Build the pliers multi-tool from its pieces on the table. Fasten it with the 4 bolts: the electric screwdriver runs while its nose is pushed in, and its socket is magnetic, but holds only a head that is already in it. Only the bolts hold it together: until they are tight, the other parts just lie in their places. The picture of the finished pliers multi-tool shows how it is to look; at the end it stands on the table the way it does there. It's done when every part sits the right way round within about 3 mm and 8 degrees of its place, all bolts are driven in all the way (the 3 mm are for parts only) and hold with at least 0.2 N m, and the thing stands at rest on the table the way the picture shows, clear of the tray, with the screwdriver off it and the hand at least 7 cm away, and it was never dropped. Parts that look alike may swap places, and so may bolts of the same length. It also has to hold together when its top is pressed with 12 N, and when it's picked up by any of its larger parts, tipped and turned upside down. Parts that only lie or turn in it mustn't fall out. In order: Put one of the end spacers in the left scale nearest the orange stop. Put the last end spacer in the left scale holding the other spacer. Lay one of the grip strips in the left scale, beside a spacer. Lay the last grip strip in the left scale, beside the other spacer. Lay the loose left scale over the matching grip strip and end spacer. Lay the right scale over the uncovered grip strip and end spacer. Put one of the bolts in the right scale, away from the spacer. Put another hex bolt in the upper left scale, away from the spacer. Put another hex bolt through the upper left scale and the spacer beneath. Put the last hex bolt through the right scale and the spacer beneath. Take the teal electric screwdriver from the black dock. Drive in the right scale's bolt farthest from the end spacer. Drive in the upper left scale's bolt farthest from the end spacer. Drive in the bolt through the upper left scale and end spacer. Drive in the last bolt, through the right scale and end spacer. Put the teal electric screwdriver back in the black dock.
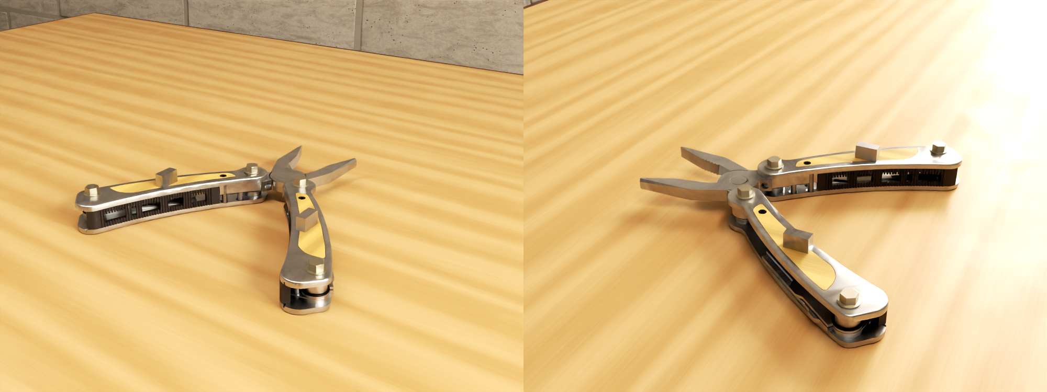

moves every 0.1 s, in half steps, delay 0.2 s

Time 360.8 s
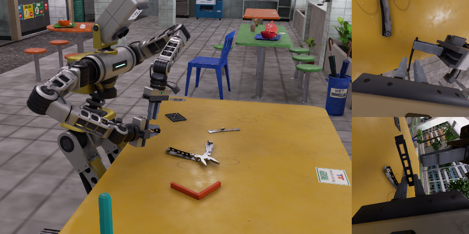C520 R482654636562522575518403513018e386606580 L476646643482597487438478425019e503570717

hold
hold
R500500500
hold
hold
hold
L500502500
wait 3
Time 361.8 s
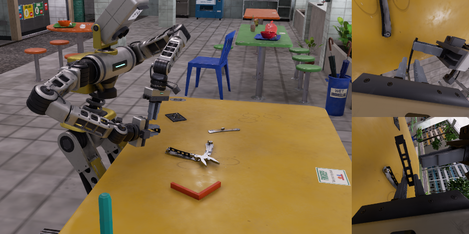C520 R482654636563522575518403513018e386606580 L476646643482597487438478425019e503570717

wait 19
L500502500
L499508498
L496518498
L495528496
L493532497
L495524496
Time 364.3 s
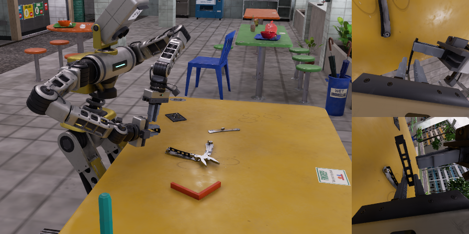C520 R482654636563522575518403513018e386606580 L475650642482597487438478425019e503572715

L496514498
hold
hold
L500500500500500500481
hold
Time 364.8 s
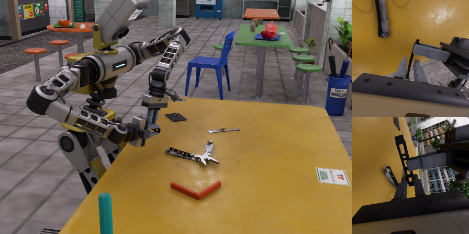C520 R482654636563522575518403513018e386606580 L474653642482597487438478425019e503574714

hold
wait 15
R500500500500500500518
hold
hold
hold
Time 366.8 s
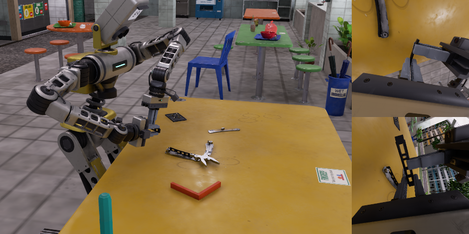C520 R482654636563522575518402513036e386606580 L474653642482597487438478425005e503574714

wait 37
R499500498 L501502502500502500500
R494498494 L509504506500504500500
R488496489498496501500 L523508514500506500500
R482496483497486502500 L543514523501514497500
R478496481495476503500 L561522530500524493500
